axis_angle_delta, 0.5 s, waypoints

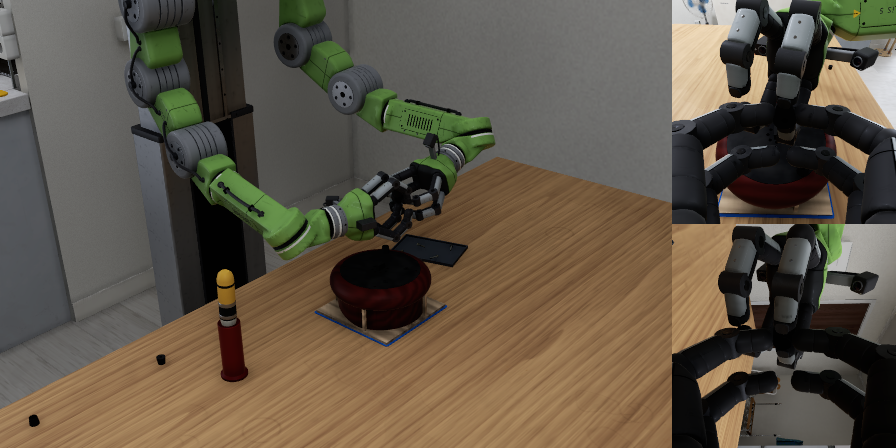R 534 1 208, 29 96 -1, -1 1 100, 12, tips 19 -15 129, 18 14 128, -18 13 128, -18 -13 128. L 514 -3 189, 1 -95 -31, -100 -1 0, 11, tips 18 13 131, 18 -14 131, -18 -10 129, -18 10 129. Base. Camera 1485 -1151 883, -64 64 -43, 72 69 -4

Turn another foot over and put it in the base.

right position: 0.0 0.0 0.0; gripper: 0.0; thumb: 0.0 0.4 0.0; index: 0.0 -0.6 -0.1; middle: 0.0 -0.4 0.0; ring: 0.0 0.4 0.0
left position: 0.0 0.0 0.0; gripper: 0.0; thumb: 0.0 -0.2 -0.2; index: 0.0 0.3 -0.1; middle: 0.0 0.0 0.0; ring: 0.0 -0.1 0.0
base: 0.0 0.0 0.0
